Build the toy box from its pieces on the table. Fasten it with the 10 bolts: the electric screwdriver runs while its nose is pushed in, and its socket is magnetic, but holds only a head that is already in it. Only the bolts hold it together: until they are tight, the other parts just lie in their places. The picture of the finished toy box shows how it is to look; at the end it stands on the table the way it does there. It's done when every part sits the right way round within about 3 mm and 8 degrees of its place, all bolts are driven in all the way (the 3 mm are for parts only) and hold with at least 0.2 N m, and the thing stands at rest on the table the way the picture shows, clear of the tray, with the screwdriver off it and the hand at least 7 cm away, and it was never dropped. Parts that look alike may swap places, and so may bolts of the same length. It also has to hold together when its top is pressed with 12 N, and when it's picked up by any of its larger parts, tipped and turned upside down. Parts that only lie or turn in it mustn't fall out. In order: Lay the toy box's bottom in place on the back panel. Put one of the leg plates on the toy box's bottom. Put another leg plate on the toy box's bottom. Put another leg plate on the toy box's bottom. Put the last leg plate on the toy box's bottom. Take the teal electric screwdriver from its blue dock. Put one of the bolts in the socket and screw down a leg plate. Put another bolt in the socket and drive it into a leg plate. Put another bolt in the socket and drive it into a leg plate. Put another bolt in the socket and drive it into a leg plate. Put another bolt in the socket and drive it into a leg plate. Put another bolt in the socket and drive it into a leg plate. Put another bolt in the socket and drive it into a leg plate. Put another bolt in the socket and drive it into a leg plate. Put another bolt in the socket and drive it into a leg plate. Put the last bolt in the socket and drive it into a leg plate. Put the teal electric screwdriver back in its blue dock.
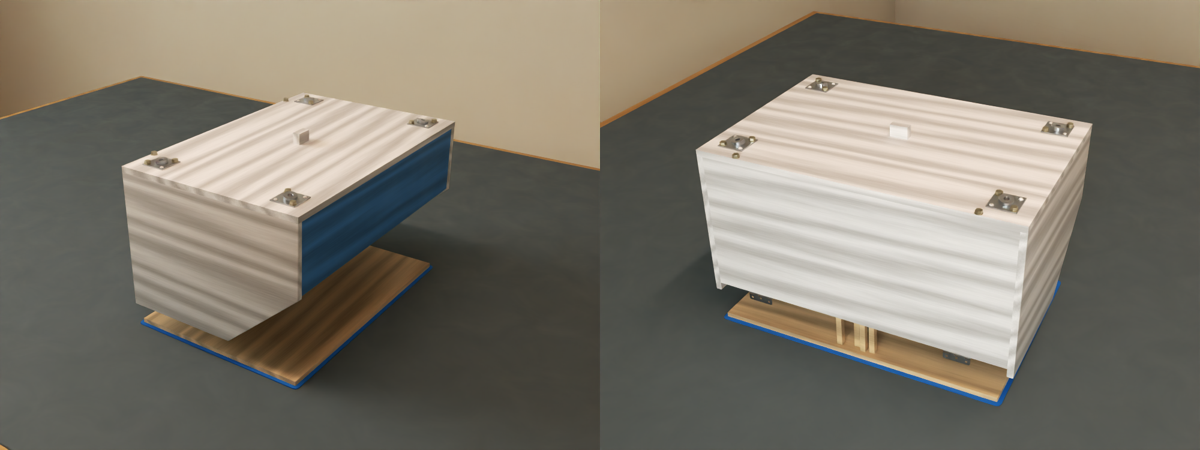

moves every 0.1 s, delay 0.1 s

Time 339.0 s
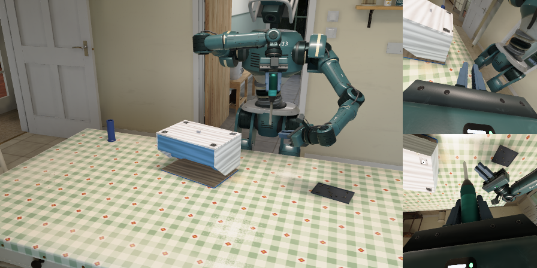C520 R570581610496590457599499488034e501541655 L585627601445532577567462564010e658594618

R467497520503512499500 L524518483508484459500
R462500522503515499500 L524518484508481460500
R460501523502516500500 L524518483507479461500
R460501524502516500500 L524518483506477462500
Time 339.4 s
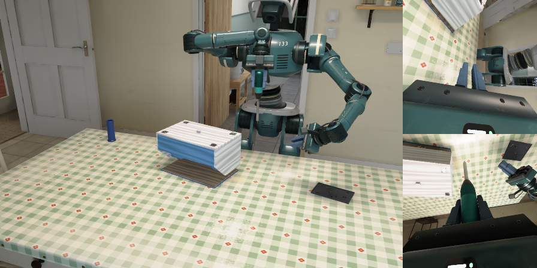C520 R555581619489592462595498468034e490541662 L595636593451554568515428568010e664588616

R461500524502516500500e474493524 L525517483506475463500
R461501523502516500500e474488527 L525517483505473464500
R461501524502516500500 L524517483503470466500
R461501524502516500500 L524517483502469467500
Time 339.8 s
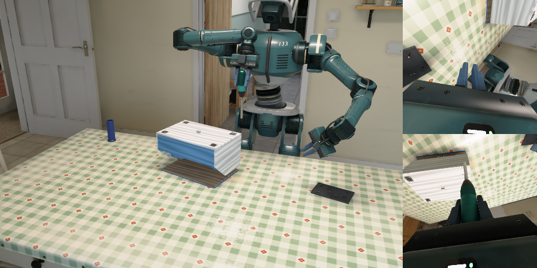C520 R538582629481593467584499446034e478539673 L605643586460573555451432555010e669583616

R461502524501516501500e477494532 L524517483502467469500
R461501524500516501500e479490535 L524516482500465471500
R462500525500516501500 L524517483499464473500
R461500524500516501500 L524516482498463474500
